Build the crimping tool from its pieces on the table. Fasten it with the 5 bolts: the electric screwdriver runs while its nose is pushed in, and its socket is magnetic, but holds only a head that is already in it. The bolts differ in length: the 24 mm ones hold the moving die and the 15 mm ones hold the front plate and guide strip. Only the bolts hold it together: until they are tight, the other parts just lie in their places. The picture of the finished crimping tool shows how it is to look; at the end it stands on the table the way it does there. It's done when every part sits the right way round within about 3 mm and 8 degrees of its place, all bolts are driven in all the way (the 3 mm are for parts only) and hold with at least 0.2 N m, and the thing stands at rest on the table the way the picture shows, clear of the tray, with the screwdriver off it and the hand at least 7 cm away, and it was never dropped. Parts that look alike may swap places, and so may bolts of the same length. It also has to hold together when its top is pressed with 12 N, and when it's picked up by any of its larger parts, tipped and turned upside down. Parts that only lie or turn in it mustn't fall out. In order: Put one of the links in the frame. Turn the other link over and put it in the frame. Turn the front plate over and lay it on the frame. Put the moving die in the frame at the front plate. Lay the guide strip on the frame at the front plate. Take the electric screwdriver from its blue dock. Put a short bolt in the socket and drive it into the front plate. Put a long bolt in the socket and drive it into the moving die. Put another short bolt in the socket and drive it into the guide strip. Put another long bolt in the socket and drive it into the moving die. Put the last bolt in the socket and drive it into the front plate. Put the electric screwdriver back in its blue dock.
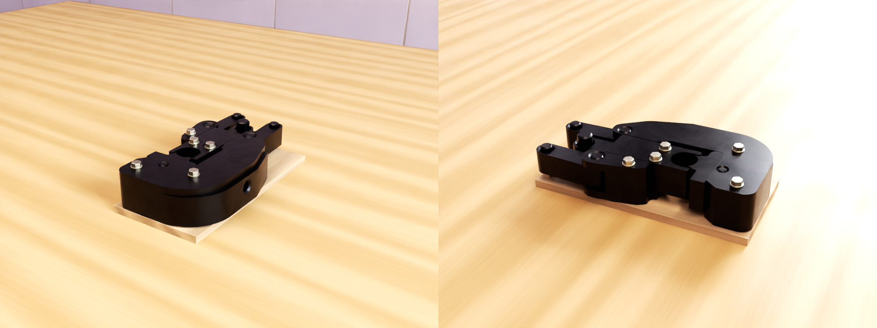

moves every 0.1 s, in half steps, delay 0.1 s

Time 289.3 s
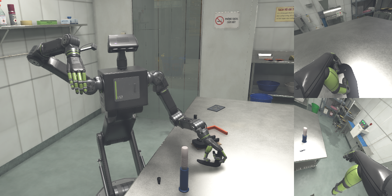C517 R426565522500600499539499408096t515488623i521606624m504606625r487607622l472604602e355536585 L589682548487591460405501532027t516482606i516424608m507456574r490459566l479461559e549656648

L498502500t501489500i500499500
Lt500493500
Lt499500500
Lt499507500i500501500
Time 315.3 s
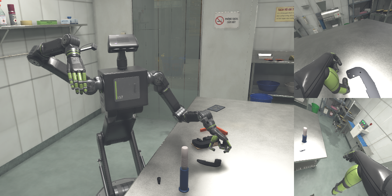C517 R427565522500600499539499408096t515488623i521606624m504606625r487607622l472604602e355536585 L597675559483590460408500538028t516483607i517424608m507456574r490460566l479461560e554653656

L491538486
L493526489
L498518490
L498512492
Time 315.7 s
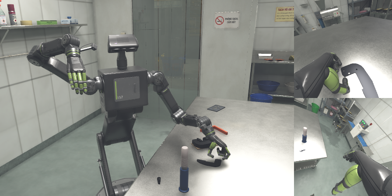C517 R426565522500600499539499408096t515488623i521606624m504606625r487607622l472604602e355536585 L596682556483590460408500538028t516483607i517424608m507456574r490460566l479461560e552654654

hold
hold
L500500502
hold
hold
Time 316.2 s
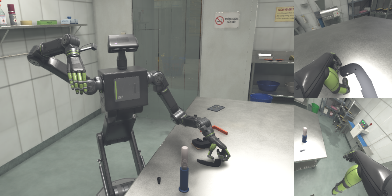C517 R426565522500600499539499408096t515488623i521606624m504606625r487607622l472604602e355536585 L595683555483590460408500538028t516483607i517424608m507456574r490460566l479461560e551655654

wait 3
L500500500
L500502500
hold
L500502502i500501500
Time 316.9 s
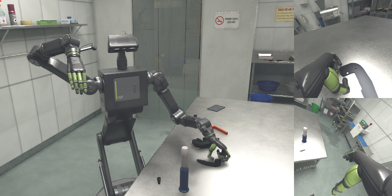C517 R426565522500600499539499408096t515488623i521606624m504606625r487607622l472604602e355536585 L595684555483590460408500538028t516483607i517424608m507456574r490460566l479461560e551655654

Lt501495500i500505500
hold
Lt500495500i500505500
Li501505500
L500502500i500501500
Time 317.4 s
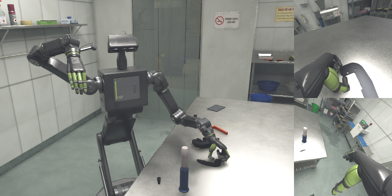C517 R426565522500600499539499408096t515488623i521606624m504606625r487607622l472604602e355536585 L595684555483590460408500538020t517478607i517430608m507456574r490460566l479461560e551655654

Lt499502500
Lt499499499i500503498m500500499r500500499l500500499
Lt499495498i501507497m500500497r500500497l501500497
Lt500493498i502509497
Lt500492499i501509498m500500497r500500497
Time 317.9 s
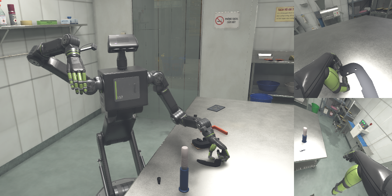C517 R426565522500600499539499408096t515488623i521606624m504606625r487607622l472604602e355536585 L595684555483590460408500538019t517477605i517431606m507456572r490460564l479461558e551655654

Li501509498m500500497r500500497l501500497
Lt500491498i501510497m500500497
Lm500500497r500500497
Lm500500497r500500497l500500498
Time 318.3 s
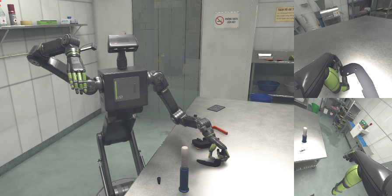C517 R426565522500600499539499408096t515488623i521606624m504606625r487607622l472604602e355536585 L595684555483590460408500538018t517477606i517432608m507456569r490460561l480461555e551655654

Lm500500497l500500498
Lm500500497r500499497l500500498
Lm500500497l500499498
hold
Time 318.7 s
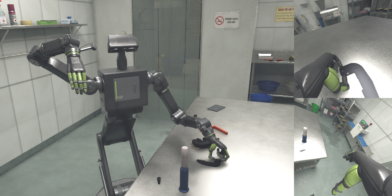C517 R426565522500600499539499408096t515488623i521606624m504606625r487607622l472604602e355536585 L595684555483590460408500538018t517476607i517431608m507456565r490460558l479461553e551655654

Lm500499498r500499499
Ll500499499
Lr499499499
Lr499499499
Lr499498499l500499500
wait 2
Le446526467
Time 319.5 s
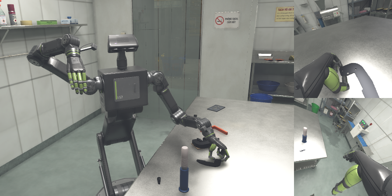C517 R426565522500600499539499408096t515488623i521606624m504606625r487607622l472604602e355536585 L595684555483590460408500538018t517476607i517431608m507455562r490457556l478458551e551655654

hold
L498502500
L500502498500502500500
L501502496500510500500
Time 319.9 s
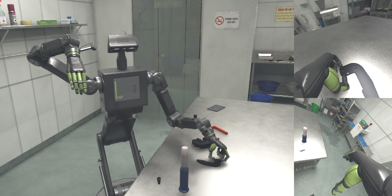C517 R426566522500600499539499408096t515488623i521606624m504606625r487607622l472604602e355536585 L595684555483590460408500538018t517476607i517431608m507455562r490457556l478458551e545658650

L502502491500518500500
L503500487500524500500t500491497i502511496
L505500485500530500500
L504498483500532500500t500490497
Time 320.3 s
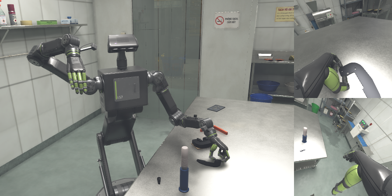C517 R426565522500600499539499408096t515488623i521606624m504606625r487607622l472604602e355536585 L596684553477590464416500554017t518476607i517433608m507455562r489457556l478458551e551655651

L507498484500532500500
L505498485500532500500
L505498487500532500500
L503498487500532500500
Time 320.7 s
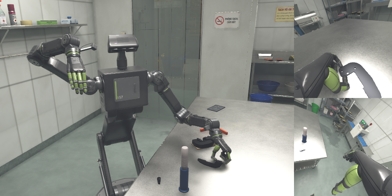C517 R426565522500600499539499408096t515488623i521606624m504606625r487607622l472604602e355536585 L596684550470591470429499570017t518476607i517433608m507455562r489457556l479458551e557651649

L501498487498532500500
L499498488498532500500
L499498488500530500500
L497498488500530500500
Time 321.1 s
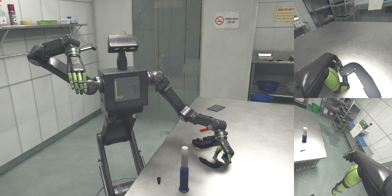C517 R427565522500600499539499408096t515488623i521606624m504606625r487607622l472604602e355536585 L596684548463590478447499585017t518476608i517433608m507455562r489457556l479458551e563646645

L497496488500532500500
L495496489500532498500
L493498489498532498500
L493498489498532500500
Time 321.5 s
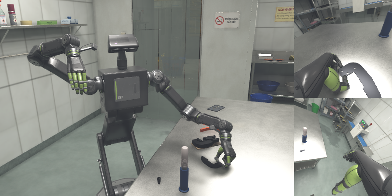C517 R427566522500600499539499408096t515488623i521606624m504606625r487607622l472604602e355536585 L595684545459590488472500596017t518476608i517433608m507455562r489457556l479458551e567641637

L493498489500532500500
L493498489500532500500
L492496490500530498500
L492492490500526492500
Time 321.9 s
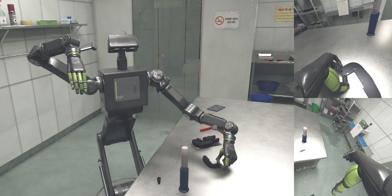C517 R427566522500600499539499408096t515488623i521606624m504606625r487607622l472604602e355536585 L594684543457590498494500600017t518476608i517433608m507455562r489457556l479458551e569635627

L492488493501520485500
L493482497499510476500
L494480501499504469500
L493478504499500469500
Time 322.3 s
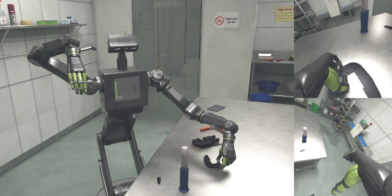C517 R427566522500600499539499408096t515488623i521606624m504606625r487607622l472604602e355536585 L593681542473596502504499600017t518476608i517433608m507455562r489457556l479458551e569636628

L492478502497500470500
L492480502497500468500
L490480500499500467500
L486480501499500469500
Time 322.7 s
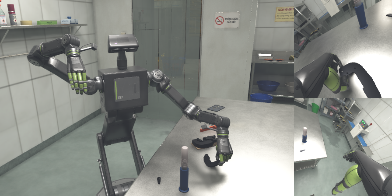C517 R427565522500600499539499408096t515488623i521606624m504606625r487607622l472604602e355536585 L592677542497600501503499600017t517476608i517433608m507455562r489457556l479458551e569638635

L486482503497500470500
L486484503497500470500
L484484502499502469500
L484484502499502469500
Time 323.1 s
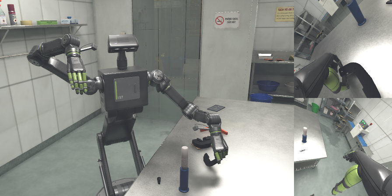C517 R427565522500600499539499408096t515488623i521606624m504606625r487607622l472604602e355536585 L590674542520598500504500600017t517476608i517433608m507455562r489457556l479458551e569640639

L484486502499500467500
L482488502499500467500
L480488502499500469500
L478490503497500470500
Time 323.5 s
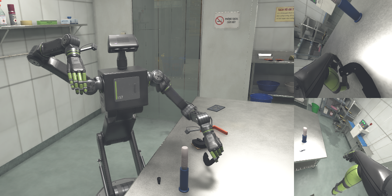C517 R427566522500600499539499408096t515488623i521606624m504606625r487607622l472604602e355536585 L587671542542591499503499600017t517476607i517433608m507455562r489457556l479458551e567642640

L478492503497500470500t501491496
L480492502499500467500
L480492504499500467500t502491496
L480494504499500469500
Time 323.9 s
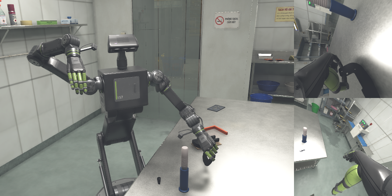C517 R427566522500600499539499408096t515488623i521606624m504606625r487607622l472604602e355536585 L584669542563578498503500600017t516476607i517432608m507455562r489457556l479458551e564645641

L480496504499500469500
L482498504499500467500
L480498504499500467500
L479500505499500469500
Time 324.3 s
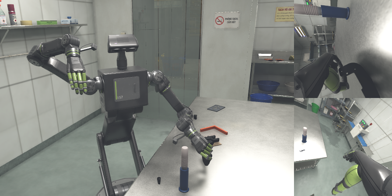C517 R426566522500600499539499408096t515488623i521606624m504606625r487607622l472604602e355536585 L581667542579561497503500600017t517475607i517432608m507455562r489457556l479458551e560648640

L479502505499500469500
L480504504499500469500
L481504506499500467500t502492497
L477506505499500467500
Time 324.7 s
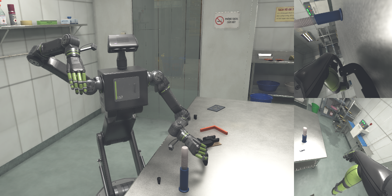C517 R426566522500600499539499408096t515488623i521606624m504606625r487607622l472604602e355536585 L576667542591541496504500600017t517475607i517432608m507455562r489457556l479458551e556650640

L464512506500500480500
L446526506500498502500
L443540509502498520500
L455546508502500528500
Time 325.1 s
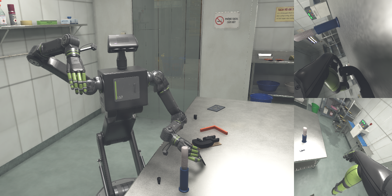C517 R426566522500600499539499408096t515488623i521606624m504606625r487607622l472604602e355536585 L565671542592539497504500600017t517475606i517432609m507455562r489457556l479458551e549654639

L475542506502500528500
L489536505501498524500e497502503
L497530505502500518500
L498522502501500514500
